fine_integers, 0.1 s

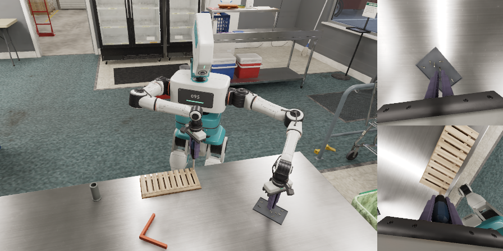R 332 55 154, 0 0 -100, -64 -77 0, 30. L 460 490 36, -1 0 -100, 60 -80 0, 9. Base. Camera 1360 302 1035, -80 -22 -55, -28 96 3
33230,5539,15433,-29471,10751,4,3030,46001,48971,3602,29780,9998,-99,888,0,0,0

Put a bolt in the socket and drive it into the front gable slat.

33226,5547,15563,-29484,10766,-68,0,46015,48941,3297,29778,10015,31,944,1,6,3
